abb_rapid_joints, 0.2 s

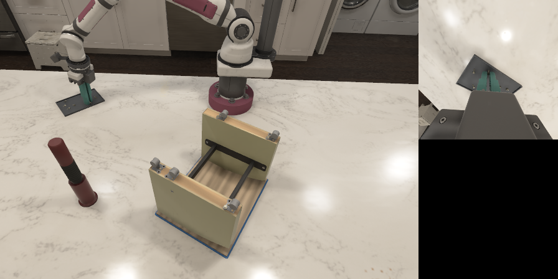R joints 84 59 73 -18 48 -164, 43 -530 17, -4 -13 -99, 95 -32 0, 6. Camera 796 -96 610, -69 2 -72, -1 100 4
MoveAbsJ [83.9,58.7,72.8,-17.7,48.1,-164.3], vmax, fine, tool0;
g_MoveTo 6.0;

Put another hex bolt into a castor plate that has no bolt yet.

MoveAbsJ [83.9,58.3,72.9,-17.7,48.5,-164.4], vmax, fine, tool0;
g_MoveTo 0.1;
